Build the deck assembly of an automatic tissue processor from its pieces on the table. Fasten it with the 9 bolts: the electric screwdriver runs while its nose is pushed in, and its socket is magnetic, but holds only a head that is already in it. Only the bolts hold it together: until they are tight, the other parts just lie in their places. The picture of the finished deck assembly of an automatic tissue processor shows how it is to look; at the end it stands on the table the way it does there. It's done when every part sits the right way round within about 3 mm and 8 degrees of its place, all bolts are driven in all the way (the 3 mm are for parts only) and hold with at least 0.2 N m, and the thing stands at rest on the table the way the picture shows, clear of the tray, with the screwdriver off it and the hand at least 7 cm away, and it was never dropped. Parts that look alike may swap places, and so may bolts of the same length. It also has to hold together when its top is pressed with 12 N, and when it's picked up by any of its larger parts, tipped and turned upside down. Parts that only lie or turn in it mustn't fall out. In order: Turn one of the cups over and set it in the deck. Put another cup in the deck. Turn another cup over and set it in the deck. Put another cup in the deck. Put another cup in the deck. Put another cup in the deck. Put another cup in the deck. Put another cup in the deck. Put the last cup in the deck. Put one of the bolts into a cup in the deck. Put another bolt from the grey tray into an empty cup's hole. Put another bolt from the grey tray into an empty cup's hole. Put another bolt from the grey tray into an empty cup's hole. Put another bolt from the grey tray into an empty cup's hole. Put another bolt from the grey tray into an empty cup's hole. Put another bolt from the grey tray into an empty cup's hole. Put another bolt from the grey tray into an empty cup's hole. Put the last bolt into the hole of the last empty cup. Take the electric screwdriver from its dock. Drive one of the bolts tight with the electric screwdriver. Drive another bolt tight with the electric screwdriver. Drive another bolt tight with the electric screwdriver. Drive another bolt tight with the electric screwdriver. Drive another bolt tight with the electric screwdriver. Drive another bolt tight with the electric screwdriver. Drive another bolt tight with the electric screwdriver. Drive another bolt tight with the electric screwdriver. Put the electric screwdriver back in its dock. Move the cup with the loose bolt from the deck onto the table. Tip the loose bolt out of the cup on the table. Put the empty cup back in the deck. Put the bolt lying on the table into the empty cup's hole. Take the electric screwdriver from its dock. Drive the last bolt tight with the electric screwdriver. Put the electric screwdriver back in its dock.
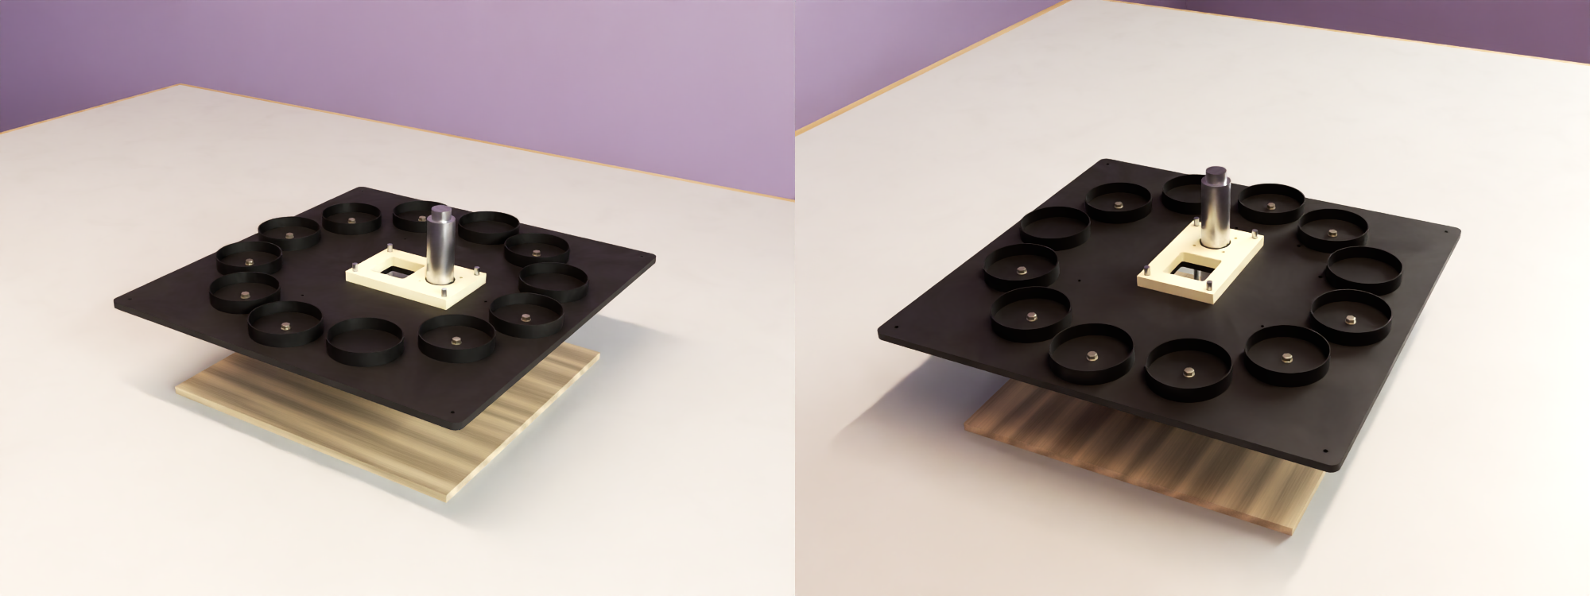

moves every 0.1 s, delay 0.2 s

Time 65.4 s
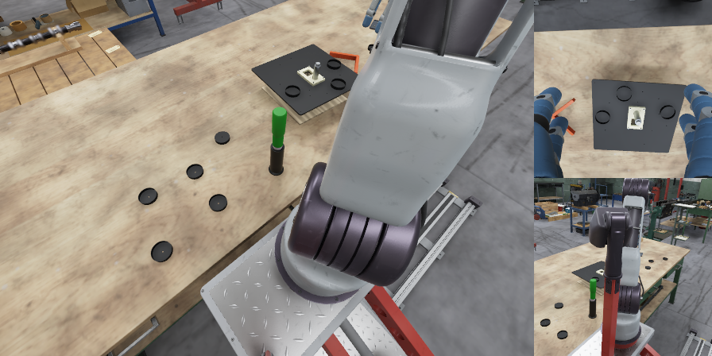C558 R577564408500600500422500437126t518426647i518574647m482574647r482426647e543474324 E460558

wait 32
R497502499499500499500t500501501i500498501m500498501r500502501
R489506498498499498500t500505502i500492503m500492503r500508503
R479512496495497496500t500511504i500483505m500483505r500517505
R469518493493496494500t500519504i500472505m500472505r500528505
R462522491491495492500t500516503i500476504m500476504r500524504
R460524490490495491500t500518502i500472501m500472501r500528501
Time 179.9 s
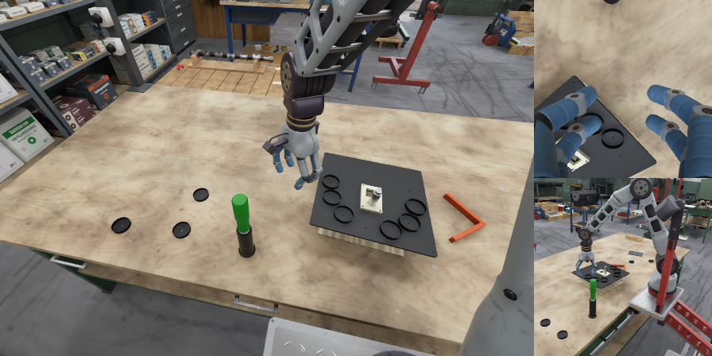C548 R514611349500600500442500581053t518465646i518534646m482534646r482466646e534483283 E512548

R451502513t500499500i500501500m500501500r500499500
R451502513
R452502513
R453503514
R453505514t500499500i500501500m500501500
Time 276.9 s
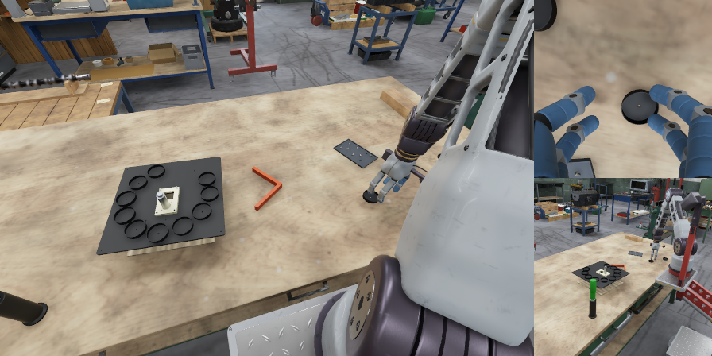C548 R595643363500600500416500446057t519463647i518536647m482536647r482464647e574496324 E484548

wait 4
R499500500
R497501500
R496502500
R495503500
R495502501
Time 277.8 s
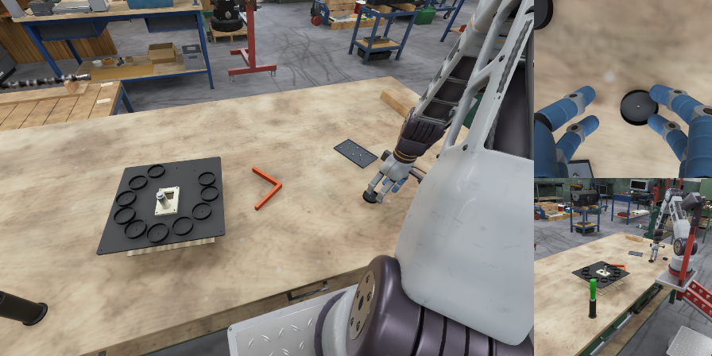C548 R594644363500600500416500446057t519463647i518536647m482536647r482464647e574497325 E484548

R494502501
R494502500
R494503500
R495502500
R495502500
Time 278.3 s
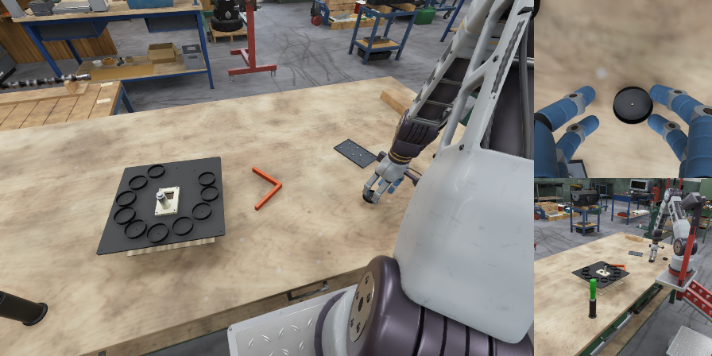C548 R591645363500600500416500446057t519463647i518536647m482536647r482464647e573497326 E484548

R495502500
R495504500
R496504500
R497505500
R498505500
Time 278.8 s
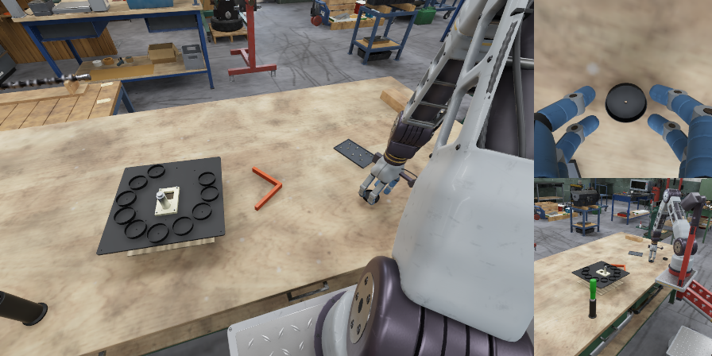C548 R589647364500600500416500446057t519463647i518536647m482536647r482464647e572498327 E484548

R499506500
R500505500
R500503500
R500502500
R500502500
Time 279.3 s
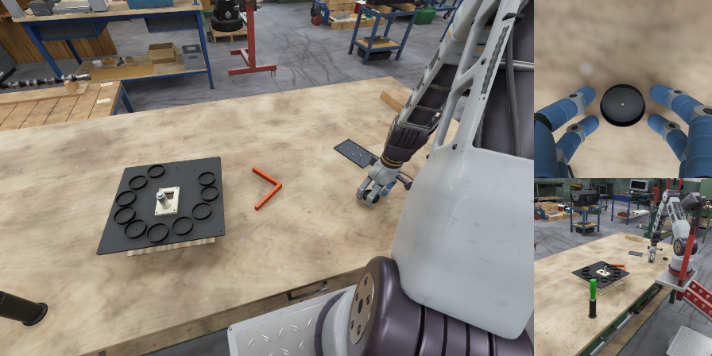C548 R588649364500600500416500446057t519463647i518536647m482536647r482464647e572500329 E484548

hold
R500500500m500501500
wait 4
Rt500502500i500498500m500498500r500502500
Rt500506500i500494500m500494500r500506500
Rt500509500i500491500m500491500r500509500
Rt500511500i500489500m500488500r500511500
Rt500511500i500488500m500488500r500511500
